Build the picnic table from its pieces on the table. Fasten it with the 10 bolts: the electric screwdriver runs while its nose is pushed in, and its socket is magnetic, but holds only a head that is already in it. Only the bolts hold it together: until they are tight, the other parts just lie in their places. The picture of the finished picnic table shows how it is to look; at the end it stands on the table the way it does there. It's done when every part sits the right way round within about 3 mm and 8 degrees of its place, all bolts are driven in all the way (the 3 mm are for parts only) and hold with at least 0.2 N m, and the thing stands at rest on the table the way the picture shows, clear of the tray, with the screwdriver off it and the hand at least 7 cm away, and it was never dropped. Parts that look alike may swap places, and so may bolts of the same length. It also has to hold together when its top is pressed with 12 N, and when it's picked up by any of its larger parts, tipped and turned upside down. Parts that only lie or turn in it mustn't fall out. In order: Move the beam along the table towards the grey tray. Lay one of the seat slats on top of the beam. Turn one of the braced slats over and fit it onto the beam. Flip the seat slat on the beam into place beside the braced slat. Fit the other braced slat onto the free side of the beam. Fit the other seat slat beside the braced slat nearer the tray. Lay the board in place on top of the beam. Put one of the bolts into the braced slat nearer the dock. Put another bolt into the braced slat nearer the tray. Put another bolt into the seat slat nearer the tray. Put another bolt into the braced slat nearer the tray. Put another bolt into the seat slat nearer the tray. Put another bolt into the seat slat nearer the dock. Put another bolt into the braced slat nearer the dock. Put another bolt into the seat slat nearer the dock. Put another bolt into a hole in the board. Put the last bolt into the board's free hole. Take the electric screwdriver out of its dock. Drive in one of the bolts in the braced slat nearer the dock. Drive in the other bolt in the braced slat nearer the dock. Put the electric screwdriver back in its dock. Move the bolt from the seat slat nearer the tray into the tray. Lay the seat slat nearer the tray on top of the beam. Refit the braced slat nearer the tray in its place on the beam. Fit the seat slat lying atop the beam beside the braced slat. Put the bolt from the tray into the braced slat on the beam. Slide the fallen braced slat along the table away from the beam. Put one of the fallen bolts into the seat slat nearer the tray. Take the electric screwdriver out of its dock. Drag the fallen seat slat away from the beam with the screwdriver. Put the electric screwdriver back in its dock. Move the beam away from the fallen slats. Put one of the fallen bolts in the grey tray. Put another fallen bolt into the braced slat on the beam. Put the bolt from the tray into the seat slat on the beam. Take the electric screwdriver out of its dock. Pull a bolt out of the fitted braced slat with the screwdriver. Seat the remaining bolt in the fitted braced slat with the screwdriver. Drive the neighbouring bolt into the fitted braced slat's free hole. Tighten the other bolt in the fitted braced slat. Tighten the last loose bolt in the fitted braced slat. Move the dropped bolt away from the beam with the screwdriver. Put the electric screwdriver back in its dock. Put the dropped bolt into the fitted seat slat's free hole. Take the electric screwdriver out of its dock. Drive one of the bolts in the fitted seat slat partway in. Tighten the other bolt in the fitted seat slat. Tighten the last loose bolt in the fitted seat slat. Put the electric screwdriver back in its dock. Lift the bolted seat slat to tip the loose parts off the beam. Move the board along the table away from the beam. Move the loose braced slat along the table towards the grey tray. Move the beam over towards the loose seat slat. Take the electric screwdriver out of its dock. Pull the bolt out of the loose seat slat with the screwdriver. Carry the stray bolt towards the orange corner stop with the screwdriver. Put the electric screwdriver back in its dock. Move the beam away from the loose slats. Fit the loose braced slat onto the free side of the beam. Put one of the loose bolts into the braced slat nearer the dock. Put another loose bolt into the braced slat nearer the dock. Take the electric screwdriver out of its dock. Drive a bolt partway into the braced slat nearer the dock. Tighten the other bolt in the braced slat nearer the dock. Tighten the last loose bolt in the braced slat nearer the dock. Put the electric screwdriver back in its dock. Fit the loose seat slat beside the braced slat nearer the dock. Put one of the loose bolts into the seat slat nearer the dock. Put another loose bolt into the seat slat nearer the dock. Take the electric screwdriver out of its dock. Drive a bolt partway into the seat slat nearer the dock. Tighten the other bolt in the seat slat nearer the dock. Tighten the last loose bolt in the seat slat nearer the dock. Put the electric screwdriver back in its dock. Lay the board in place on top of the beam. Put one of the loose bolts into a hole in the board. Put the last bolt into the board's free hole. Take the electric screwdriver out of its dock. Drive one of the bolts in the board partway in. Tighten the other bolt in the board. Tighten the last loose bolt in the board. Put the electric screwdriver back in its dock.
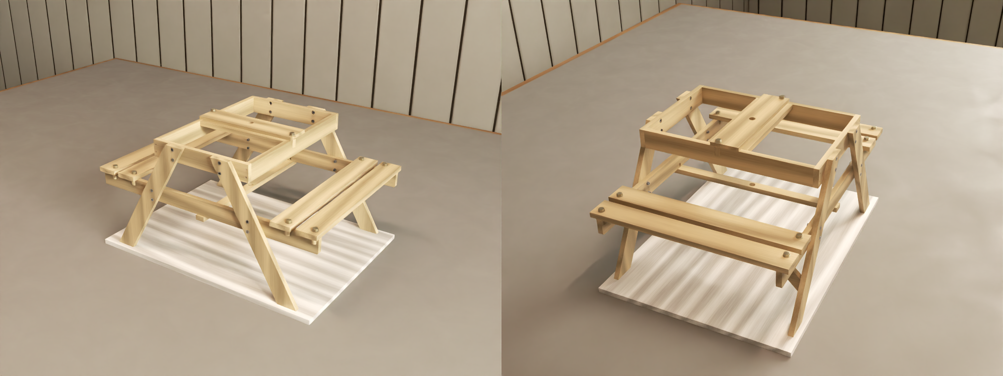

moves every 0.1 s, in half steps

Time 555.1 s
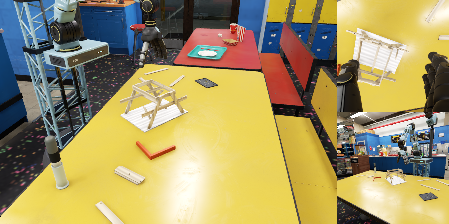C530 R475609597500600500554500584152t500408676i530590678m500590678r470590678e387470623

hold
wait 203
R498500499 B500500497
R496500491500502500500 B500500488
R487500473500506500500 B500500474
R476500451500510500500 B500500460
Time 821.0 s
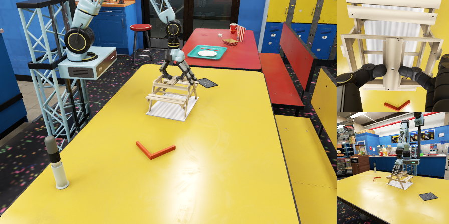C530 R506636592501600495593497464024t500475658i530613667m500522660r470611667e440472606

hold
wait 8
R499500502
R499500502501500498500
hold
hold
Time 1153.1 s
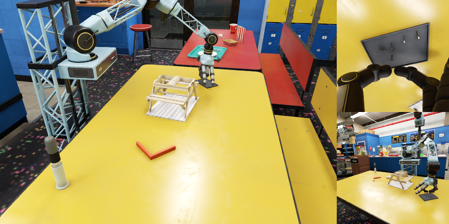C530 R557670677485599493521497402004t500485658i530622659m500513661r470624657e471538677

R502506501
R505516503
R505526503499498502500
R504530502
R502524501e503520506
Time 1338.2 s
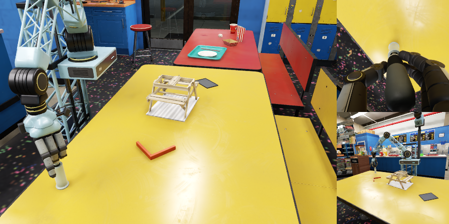C530 R393640433500600499567500426024t500480675i530521677m500527678r470595676e399493518

R499436502
R498424504i500480492
R498418504
R505420507
R510428519500498500500
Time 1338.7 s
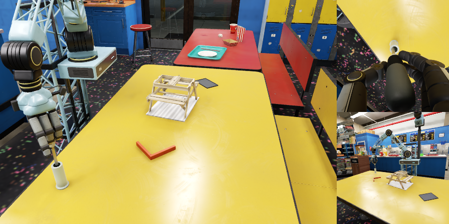C530 R394620434500600499568499426024t500480675i530521677m500527678r470595676e398484528

R520448538500496500500t500522491
R532468558
R543484573502496501500
R548492585503494499500t500523490
R549494590501494498500
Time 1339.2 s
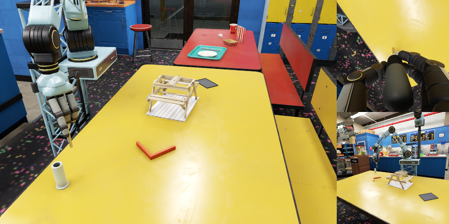C530 R404614453500600499571499429024t500479675i530520677m500527678r470595676e400474542

R548494592501496498500
R548494592500494500500
R547494591500494500500
R548494592501494498500
R550494593
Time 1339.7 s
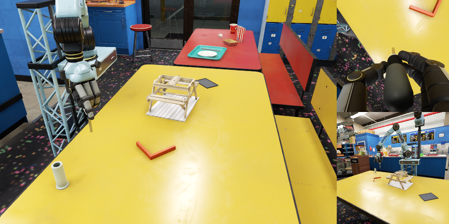C530 R417613478501600498574498433024t500479675i530520677m500527678r470595676e400466560

R552496594503496499500
R554496595503494499500
R555498593501494498500
R551496591501494498500
R549496590503494499500
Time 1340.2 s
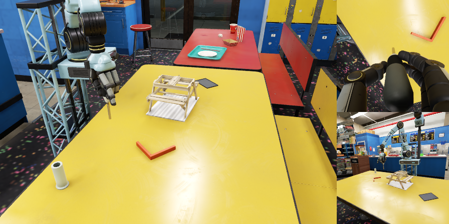C530 R431613503501600498577498437024t500479675i530520677m500527678r470595676e398461576

R549496590503494499500
R549498590501496498500
R551498591501496498500
R551498591501494498500
R550498588501494498500
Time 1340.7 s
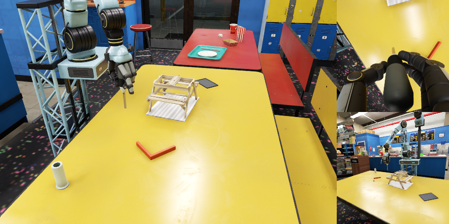C530 R445613527502600498580498441024t500479675i530520677m500526678r470595676e394458588

R548496589503494499500
R548498592503494499500
R548498592501494498500
R548494592501496498500
R548494592501496498500
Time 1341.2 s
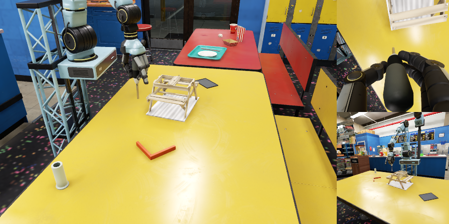C530 R458612552502600498583497444024t500479675i530520677m500526678r470595676e392457595

R551496591502494496500
R550498588504494497500
R549500583503496499500
R542506566501496498500
R530512546
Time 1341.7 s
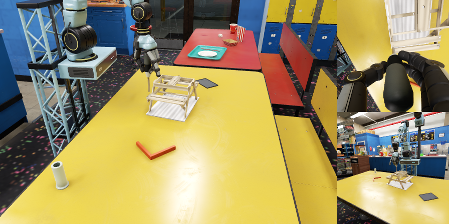C530 R470613573503600497586496448024t500479675i530520677m500526678r470595676e395457598

R516514525503498499500
R507510508
R502506501
hold
R500498500501500498500
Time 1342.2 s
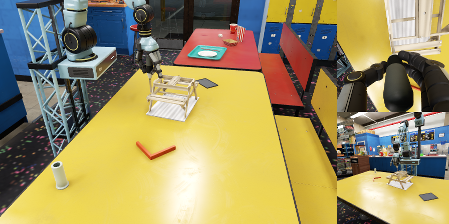C530 R471616576503600498586497449024t500479675i530520677m500526678r470595676e398458597

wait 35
Rm500477491
hold
hold
hold
hold
hold
hold
hold
hold
hold
hold
hold
hold
hold
hold
hold
hold
hold
hold
hold
hold
hold
hold
hold
hold
hold
hold
hold
hold
hold
hold
R498498499
Rt500523491
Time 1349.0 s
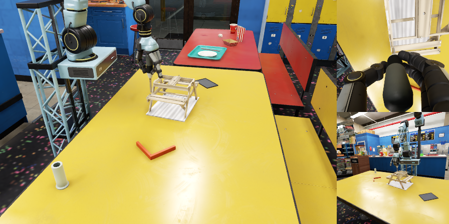C530 R471616575503600499586497449024t500479675i530520677m500526678r470595676e398458597

R498500499
R498504499
R500508500t500523490m500478492
R500508500
R498506499
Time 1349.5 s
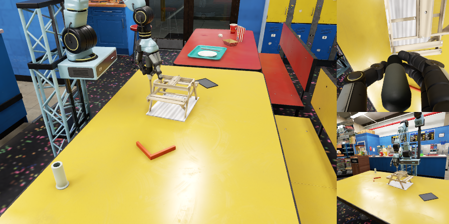C530 R471618575503600499586497449024t500479676i530520677m500526678r470595676e400458596

R498502499
R499500497
R498498495
R498498495
R497498496
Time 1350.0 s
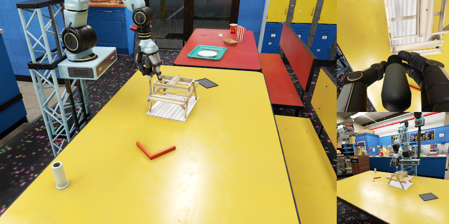C530 R471618574503600499586497449024t500479676i530520677m500526678r470595676e400458596

R497498496
hold
hold
R501496503
R501490503
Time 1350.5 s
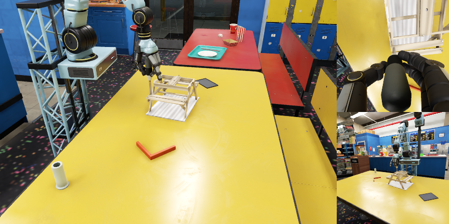C530 R470618574503600499586497449024t500479676i530520677m500526678r470595676e400458596

R499484502
R497484496
R495490488
R494496486
hold
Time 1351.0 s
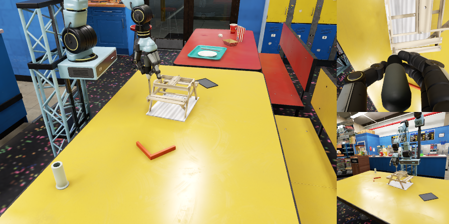C530 R469616572503600499586497449024t500479676i530520677m500526678r470595676e397458597

R499498497
hold
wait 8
R498498499
R496498498
R496500498
